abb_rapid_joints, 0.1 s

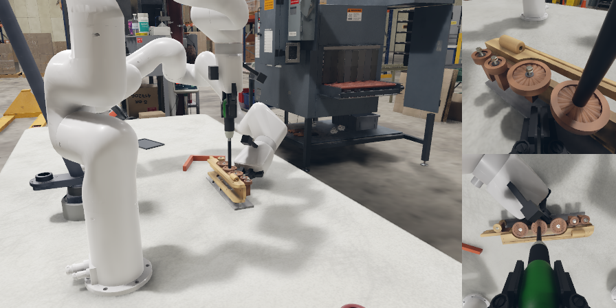R joints 31 3 13 110 -1 67 50, 417 6 1008, 0 0 -100, -11 -99 0, 34. L joints -9 62 39 88 21 76 -131, 443 -11 790, -72 -55 -41, -61 80 0, 3. Camera 37 -1019 1201, 34 90 -29, 94 -35 -1
T_ROB_R: MoveAbsJ [30.7,3.2,12.8,109.9,-0.6,66.9,50.1], vmax, fine, tool0;
T_ROB_R: g_MoveTo 33.7;
T_ROB_L: MoveAbsJ [-8.8,62.0,38.9,88.5,20.8,76.0,-130.6], vmax, fine, tool0;
T_ROB_L: g_MoveTo 3.0;

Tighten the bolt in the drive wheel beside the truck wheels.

T_ROB_R: MoveAbsJ [30.6,3.5,12.8,110.6,-0.5,66.4,50.1], vmax, fine, tool0;
T_ROB_R: g_MoveTo 0.0;
T_ROB_L: MoveAbsJ [-8.7,62.2,38.7,88.8,20.6,75.4,-130.9], vmax, fine, tool0;
T_ROB_L: g_MoveTo 6.4;
